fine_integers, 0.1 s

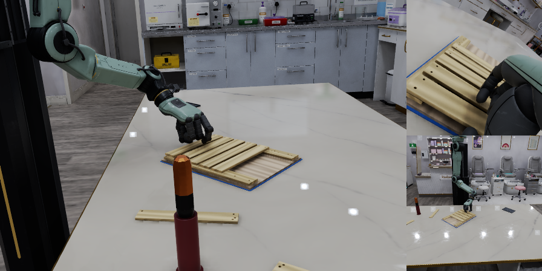R 385 102 19, 21 -7 -97, 71 -68 20, 27, tips 22 25 129, 22 88 130, 8 53 84, -13 50 75. Base. Camera 398 -1089 445, 0 95 -32, 100 -2 -5
38475,10241,1922,27337,11828,2454,2671,2192,2454,12864,2234,8751,13016,825,5319,8351,-1322,5023,7453,0,0,0

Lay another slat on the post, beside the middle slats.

38647,9976,2015,27339,11820,2459,2995,2157,2226,12864,2206,8962,13010,825,5219,8951,-1322,4823,7953,0,-1,0
